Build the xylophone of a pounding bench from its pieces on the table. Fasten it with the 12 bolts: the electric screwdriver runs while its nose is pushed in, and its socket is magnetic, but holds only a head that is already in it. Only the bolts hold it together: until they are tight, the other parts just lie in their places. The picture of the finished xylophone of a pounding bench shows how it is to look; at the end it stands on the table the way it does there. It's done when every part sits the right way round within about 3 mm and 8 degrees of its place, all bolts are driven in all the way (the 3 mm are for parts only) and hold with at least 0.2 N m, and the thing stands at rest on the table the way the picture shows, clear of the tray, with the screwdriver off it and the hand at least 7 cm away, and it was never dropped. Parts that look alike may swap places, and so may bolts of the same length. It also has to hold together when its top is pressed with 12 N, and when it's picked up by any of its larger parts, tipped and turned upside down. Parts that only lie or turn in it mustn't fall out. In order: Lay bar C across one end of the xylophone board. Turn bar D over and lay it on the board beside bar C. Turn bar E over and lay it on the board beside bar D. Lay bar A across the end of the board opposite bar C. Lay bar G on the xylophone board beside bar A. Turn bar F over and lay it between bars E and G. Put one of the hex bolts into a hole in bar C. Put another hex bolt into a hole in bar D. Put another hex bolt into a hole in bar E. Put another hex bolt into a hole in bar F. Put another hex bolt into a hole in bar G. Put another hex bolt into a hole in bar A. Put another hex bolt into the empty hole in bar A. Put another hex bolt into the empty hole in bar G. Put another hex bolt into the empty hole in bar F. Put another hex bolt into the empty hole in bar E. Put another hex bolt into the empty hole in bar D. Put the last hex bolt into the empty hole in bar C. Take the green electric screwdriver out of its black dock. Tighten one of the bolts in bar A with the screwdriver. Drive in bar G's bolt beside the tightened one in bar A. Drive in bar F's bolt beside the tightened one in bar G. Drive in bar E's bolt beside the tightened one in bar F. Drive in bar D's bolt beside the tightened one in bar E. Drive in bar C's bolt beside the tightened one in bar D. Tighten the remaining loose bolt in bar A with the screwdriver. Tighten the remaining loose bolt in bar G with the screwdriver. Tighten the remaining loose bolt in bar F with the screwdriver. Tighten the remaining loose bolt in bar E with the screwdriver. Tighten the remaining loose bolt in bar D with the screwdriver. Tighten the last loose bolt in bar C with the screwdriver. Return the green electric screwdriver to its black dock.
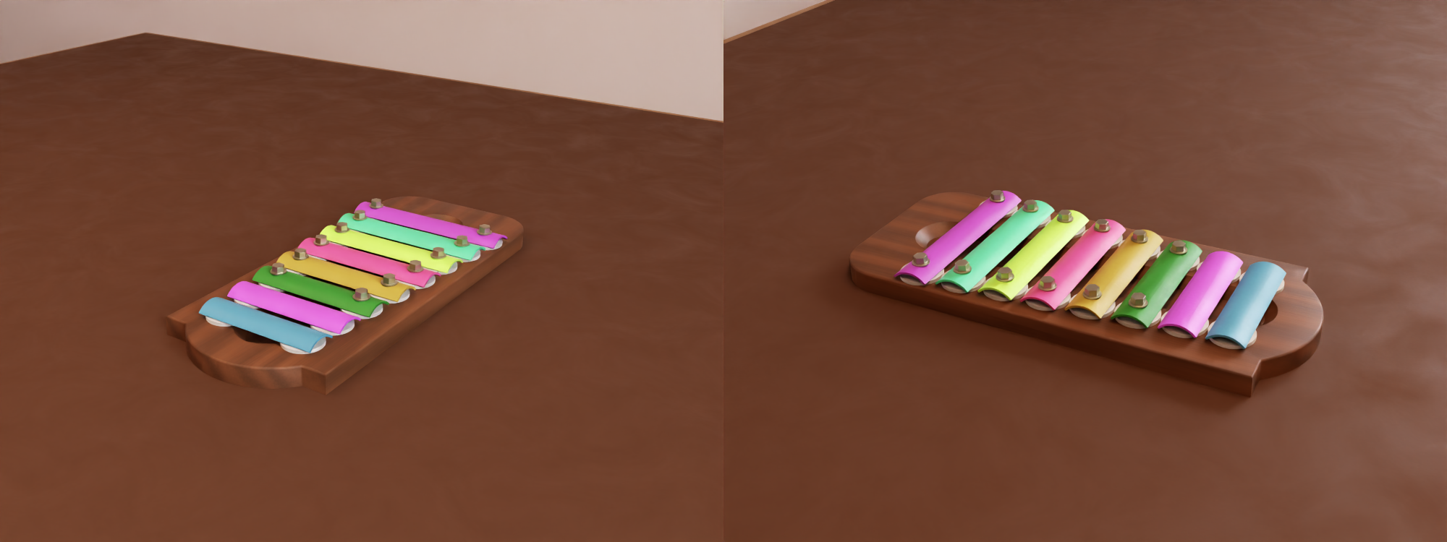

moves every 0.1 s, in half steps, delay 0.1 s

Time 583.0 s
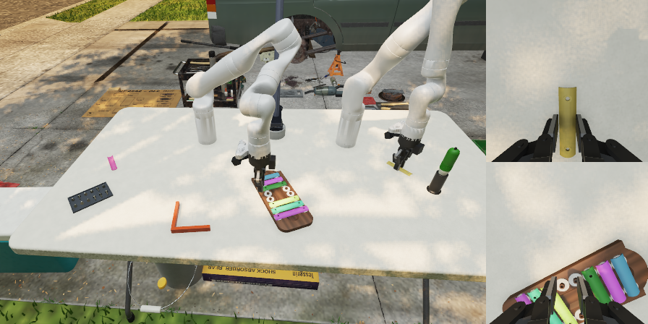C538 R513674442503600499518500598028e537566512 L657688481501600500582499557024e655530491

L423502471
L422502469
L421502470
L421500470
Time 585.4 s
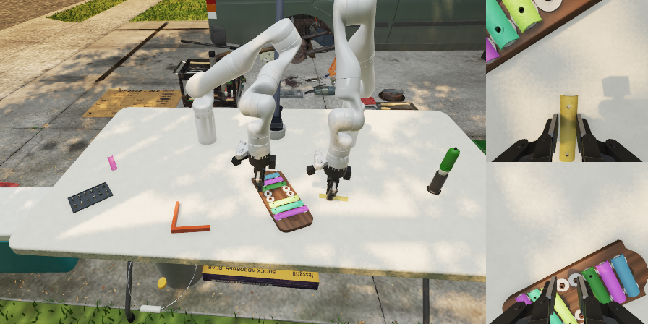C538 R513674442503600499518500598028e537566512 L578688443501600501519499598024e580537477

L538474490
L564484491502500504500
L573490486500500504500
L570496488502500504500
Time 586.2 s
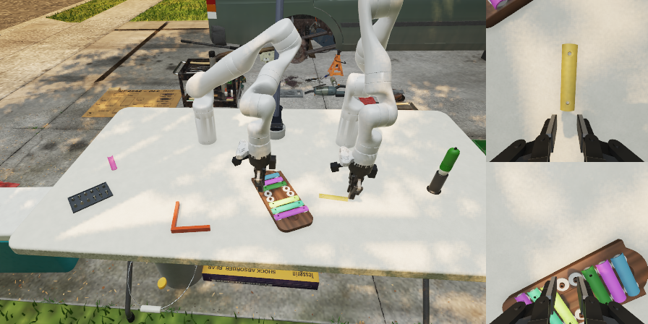C538 R513674442504600499518500598028e537566512 L595682439497600501518499598028e596533475

R551508504
R562510503
R566512503e520526519
R564512504
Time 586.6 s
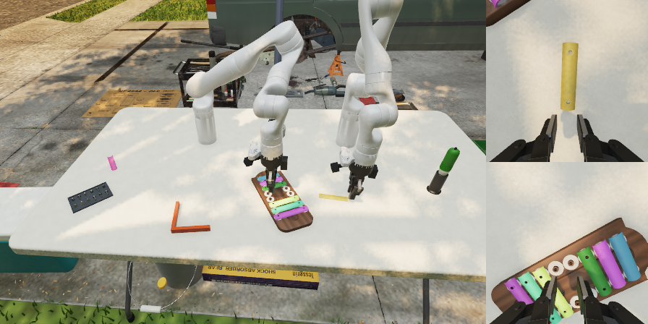C538 R525676443504600499518500598028e540568515 L596683439497600501518499598028e596533475

R565514506
R566512503
R563514502e516526510
R566512503
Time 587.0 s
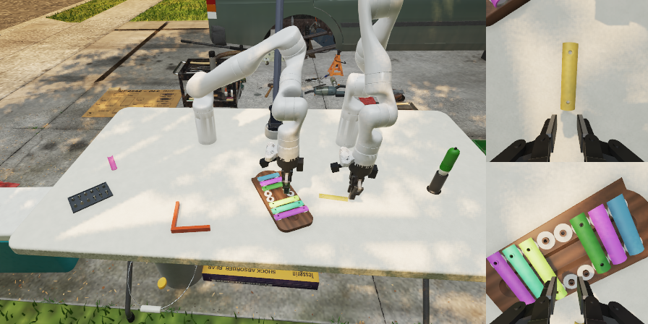C538 R538679444503600499518500598028e544573519 L596683439497600501518499598028e596533475

R567512505
R564512504
R562512503e513526505
R557510503
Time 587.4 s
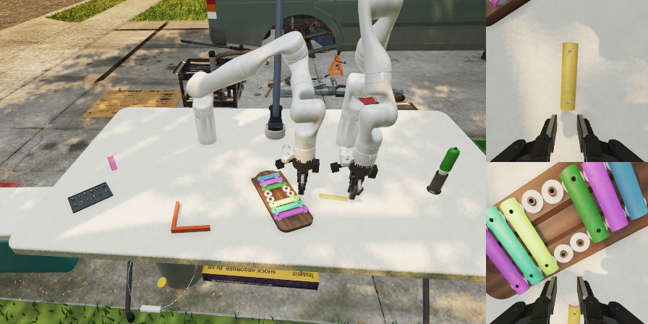C538 R552681444503600499518500598028e547578521 L596683439497600501518499598028e596533475

R546508502
R530504501
R514504502
hold
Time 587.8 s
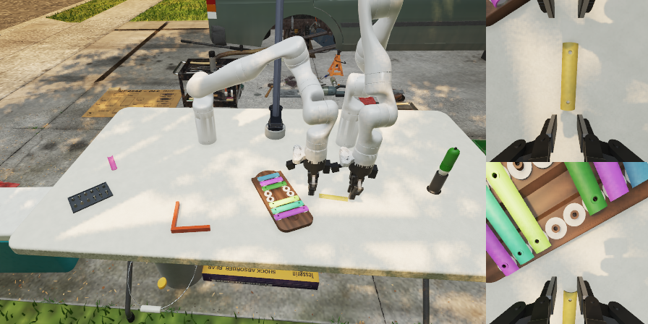C538 R561683445503600499518500598028e548583521 L596683439497600501518499598028e596533475

hold
hold
hold
hold
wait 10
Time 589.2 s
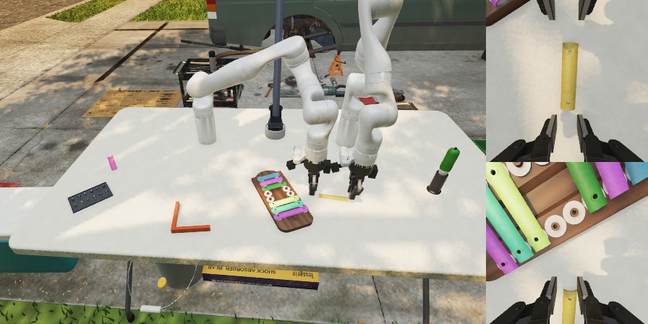C538 R561683445504600499518500598028e548582521 L596683439497600501518499598028e596533475

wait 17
R503502501500502500480 L503502501500502500480
R510504502500504500500 L508504498
R516510505500506500500 L511512499500504500500
R517518507500506500500 L511520499500506500500
R513524505500504500500 L509524500500506500500
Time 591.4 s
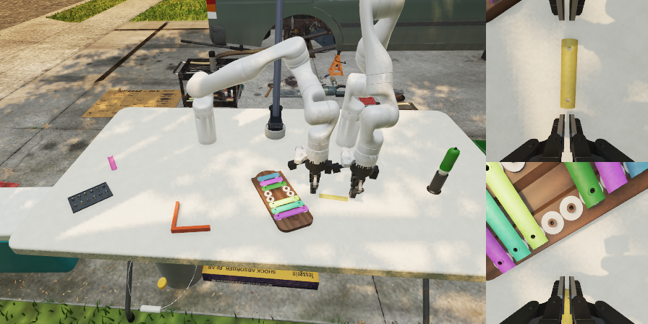C538 R563684446504600499521500598007e549583522 L597684438497600501520500598006e597534474

R507522501 L504520500
R504514498 L500512500
R505506497 L494506501
R507502496 L491502500
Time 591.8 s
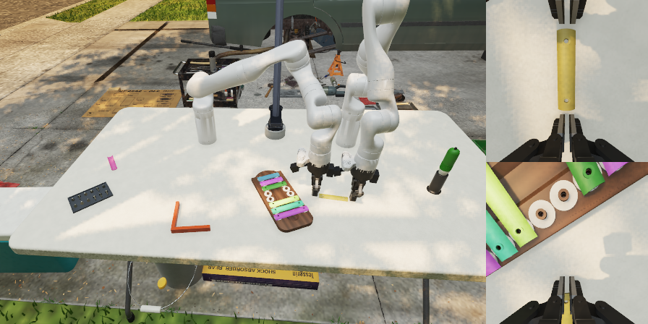C538 R565688446504600499522500597006e550586522 L598688439497600501522500597006e598536470

R510500497e504510498 L488500503
R507500496 L490500503
hold
R506496499 L495498503
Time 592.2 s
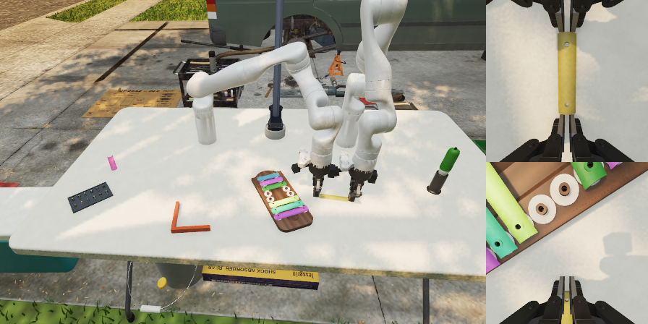C538 R566688446503600499523500597006e550588521 L597688439497600501522500598006e597536470

R506490499 L495490503
R506484499 L495484503
R508480498 L494482501
R507482501 L492486502
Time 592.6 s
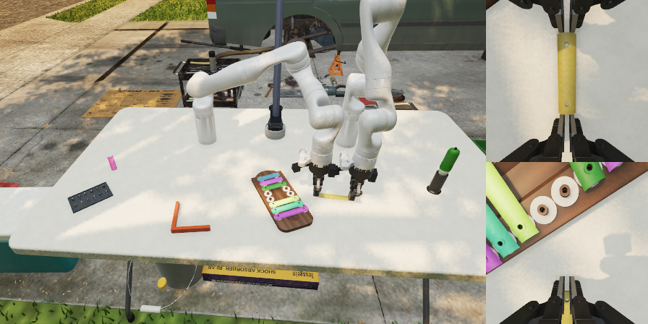C538 R566687446503600499523500597006e550587521 L597686439497600501522500598006e597535472

hold
hold
R509496500 L495498503
hold
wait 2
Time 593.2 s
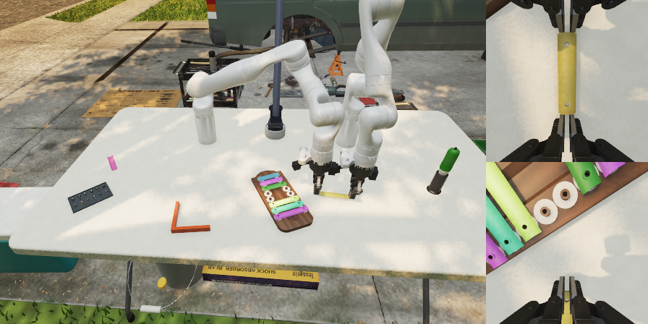C538 R566685446503600499523500597006e550586521 L597684439497600501522500598006e596534474

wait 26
R507492501 L493496504
R504484500 L490488503
R496474500 L482476504501500502500
R482468500501494497500 L472470507501496502500
R464472500501488497500 L455476513501490502500
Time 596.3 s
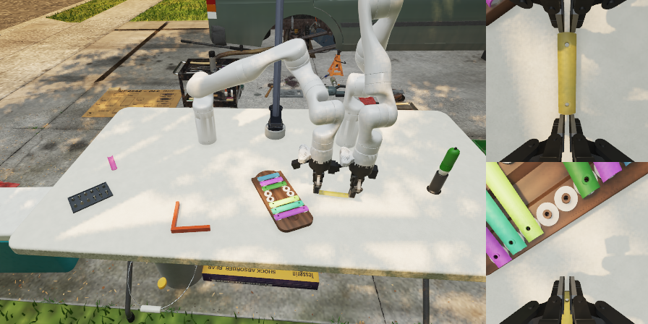C538 R564683446503600499523500597006e549584522 L596682439497600501521500598006e596533476

R444484499499480498500e487470502 L436488520501482502500
R429494497499476498500 L421496525501476502500
R425496497499474498500 L414498524501474502500
R422496496499472498500e481468485 L411498524501474502500
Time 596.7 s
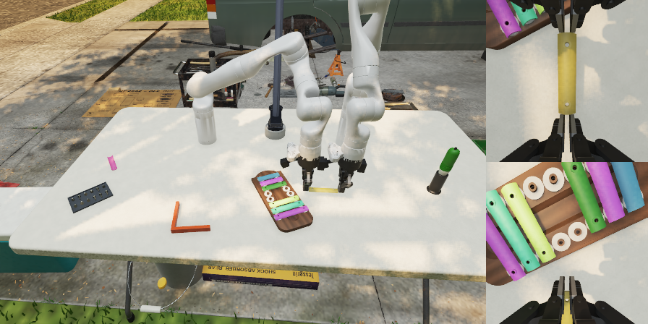C538 R553679445503600500510500599006e547578521 L585679442497600500509500600006e589531482

R423498498501472497500 L410496526500474500500
R425498497499472498500 L410496526500474500500
R425496497499472498500e479472479 L410498526501474502500
R428498498499474498500 L411500524499474503500
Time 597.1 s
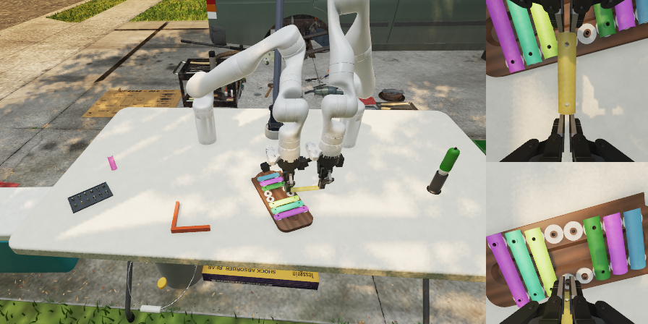C538 R536679444503600501490500600006e542571517 L568679447498600500490500599006e576532490

R429496497499474498500 L412500521499476503500
R437500500500478500500 L421502521501478502500
R449504501502482499500 L432504516501484502500
R465508502502488499500 L449508509499490503500
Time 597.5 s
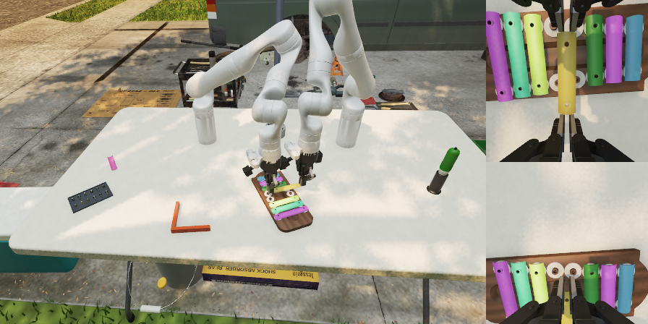C538 R522679443503600501474500597006e537567512 L553679452497600500474500596006e565535497

R479512502499494498500 L464510504e490508498
R493510504 L481510503499498503500
hold
R505500502
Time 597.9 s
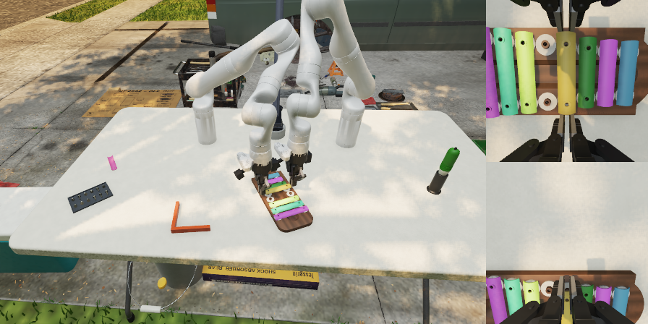C538 R514681443503600501468500595006e535565509 L544681454498600499467500594006e561537498

L495498498
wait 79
R505500502
R505502502 L496500495
R505504502 L496502495
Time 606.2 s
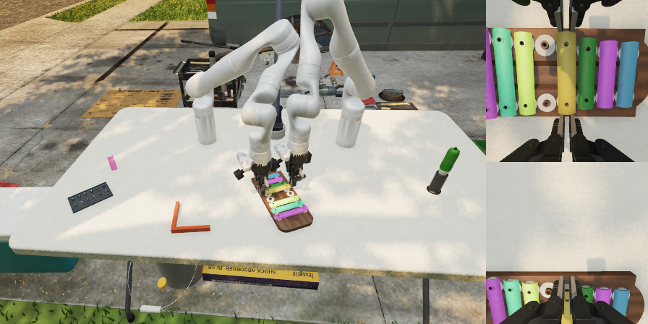C538 R514681443503600501468500595006e535566509 L544682454497600499467500594006e561537498

R508508503 L496504495e507500488
R506508504 L496506497
R506508504 L495506498
R508508503 L495504498
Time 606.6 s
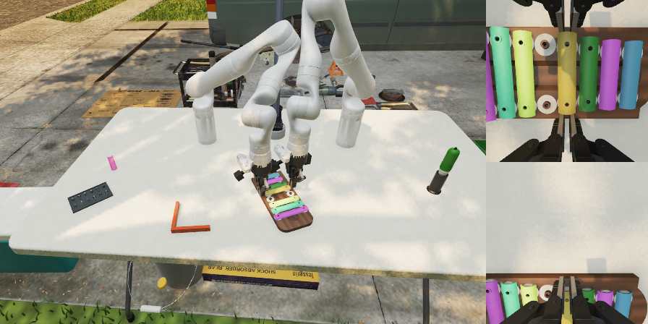C538 R514683443503600501468500595006e536566508 L544683454497600499467500594006e562538496

R508508503e506510499 L495502498
hold
L495500498
R506500504 L496500497
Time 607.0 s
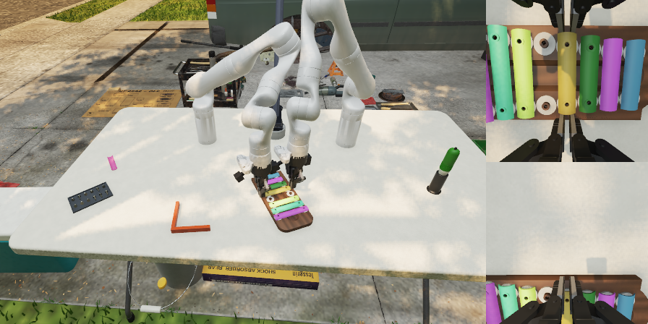C538 R514684443503600501468500595006e536568508 L544684454497600499467500594006e562538495

R504500503 L499500498
R503500501 L500498500
R500500500 L503498501
R497500499 L507500501
R492500497500500500512 L510500502500500500513
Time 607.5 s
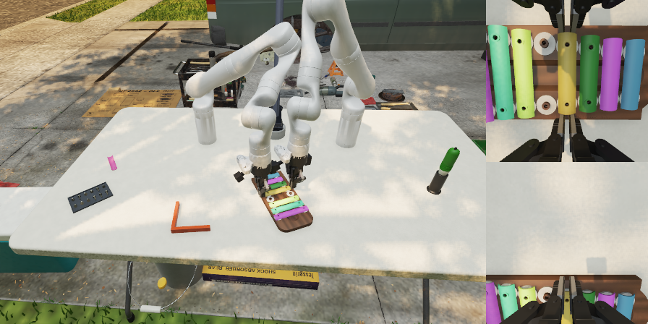C538 R514684443504600501467500595006e536568508 L544684454497600499467500594006e562538495

R489492496 L511492504
R492482497500500500524 L508480503500500500524
R495472498 L506474504
R495472498 L506472504
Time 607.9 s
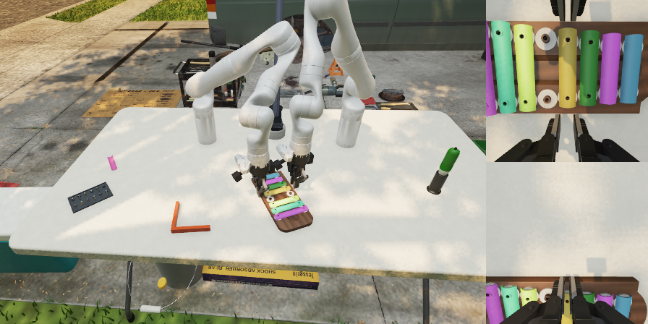C538 R512682443504600501467500595006e535566507 L546682454496600499467500594029e564536496

R496478497 L504480500
R497490499 L502490499
hold
hold
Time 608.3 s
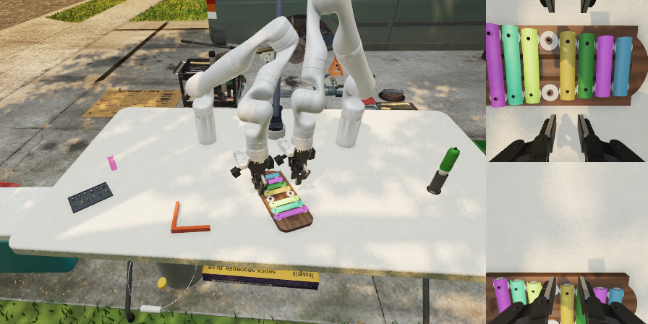C538 R512678442504600501467500595031e534563508 L547678454496600499467500594030e566534499

hold
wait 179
R500498500 L500498500
R498488501 L503492501
R490476503500496500505 L508484503
